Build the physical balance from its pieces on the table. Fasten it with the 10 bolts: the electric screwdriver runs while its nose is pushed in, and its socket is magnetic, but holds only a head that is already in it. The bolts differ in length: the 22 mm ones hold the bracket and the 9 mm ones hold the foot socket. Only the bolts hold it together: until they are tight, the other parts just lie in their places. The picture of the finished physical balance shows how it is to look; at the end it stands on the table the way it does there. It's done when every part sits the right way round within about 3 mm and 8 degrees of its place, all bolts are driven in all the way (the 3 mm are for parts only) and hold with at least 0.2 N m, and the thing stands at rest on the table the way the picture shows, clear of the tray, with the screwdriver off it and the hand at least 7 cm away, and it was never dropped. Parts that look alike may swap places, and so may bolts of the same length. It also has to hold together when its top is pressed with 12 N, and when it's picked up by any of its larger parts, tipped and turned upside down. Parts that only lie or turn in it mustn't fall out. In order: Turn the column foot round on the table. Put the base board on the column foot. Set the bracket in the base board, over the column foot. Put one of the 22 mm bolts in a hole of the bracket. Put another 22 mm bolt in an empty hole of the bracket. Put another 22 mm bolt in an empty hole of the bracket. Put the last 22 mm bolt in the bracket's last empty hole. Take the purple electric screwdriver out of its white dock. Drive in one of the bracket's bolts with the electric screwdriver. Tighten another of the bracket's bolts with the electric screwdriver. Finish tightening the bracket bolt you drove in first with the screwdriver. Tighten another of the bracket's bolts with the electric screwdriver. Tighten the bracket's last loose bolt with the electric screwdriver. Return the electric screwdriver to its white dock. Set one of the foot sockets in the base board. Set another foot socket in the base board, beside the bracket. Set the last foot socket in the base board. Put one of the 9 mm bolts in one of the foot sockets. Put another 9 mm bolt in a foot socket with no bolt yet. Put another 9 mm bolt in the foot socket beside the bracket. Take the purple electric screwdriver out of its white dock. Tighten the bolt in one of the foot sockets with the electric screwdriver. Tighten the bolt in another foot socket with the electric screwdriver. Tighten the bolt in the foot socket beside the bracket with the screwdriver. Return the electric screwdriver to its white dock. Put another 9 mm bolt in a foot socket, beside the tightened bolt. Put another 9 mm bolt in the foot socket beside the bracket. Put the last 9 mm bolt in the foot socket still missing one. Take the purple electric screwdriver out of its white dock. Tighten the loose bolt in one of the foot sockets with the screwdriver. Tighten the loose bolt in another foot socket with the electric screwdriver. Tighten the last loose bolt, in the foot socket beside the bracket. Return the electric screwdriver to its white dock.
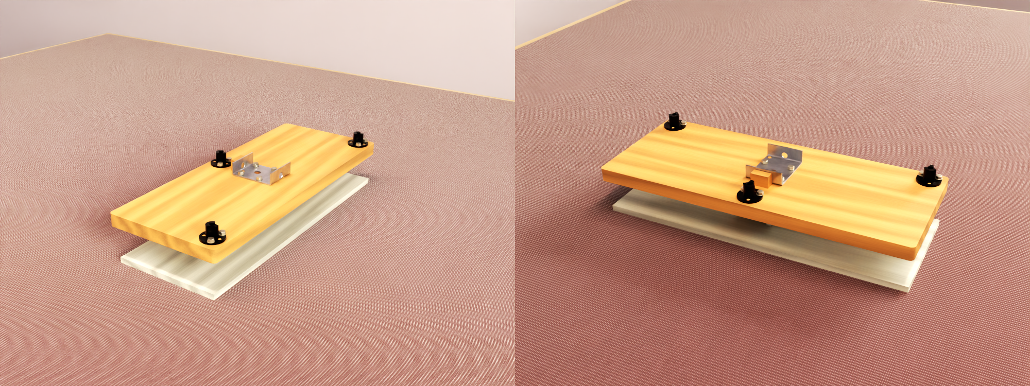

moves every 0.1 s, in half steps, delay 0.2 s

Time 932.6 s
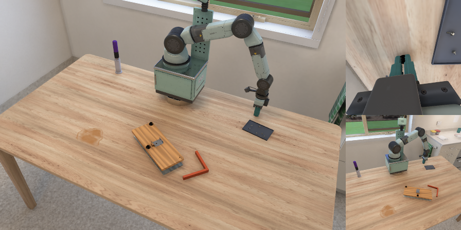C542 R624789581500600500455500411010e587661600

R482440484500512500500
R465430470500522500500
R447434454500532500500e461438492
R432442444500540500500
R427454441500546500500
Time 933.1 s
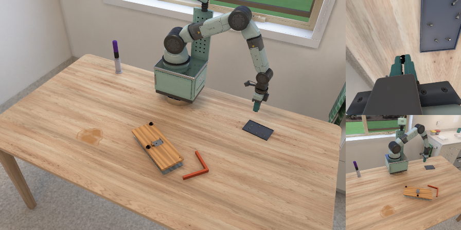C542 R619776576500600500445500416010e582651600

R424462438500550500500
R424470438501552501500
R422474437500554503500
R422478437500554503500
R419480437500556500500
